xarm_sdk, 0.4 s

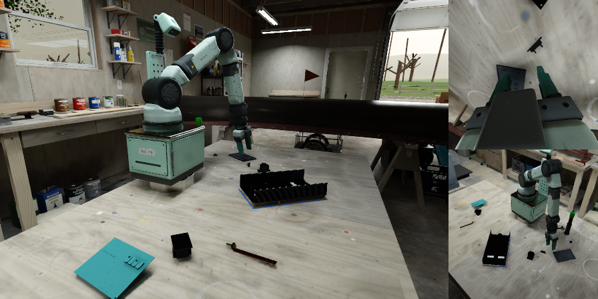R 192 397 77, 12 20 -97, -29 -93 -23, 57. Camera 613 -800 418, -40 88 -26, 91 42 1
arm.set_servo_cartesian([191.6, 397.4, 76.7, -166.7, -3.3, -18.1])
arm.set_gripper_position(515)

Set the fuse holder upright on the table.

arm.set_servo_cartesian([191.8, 374.2, 73.8, -171.4, -15.1, 3.7])
arm.set_gripper_position(488)
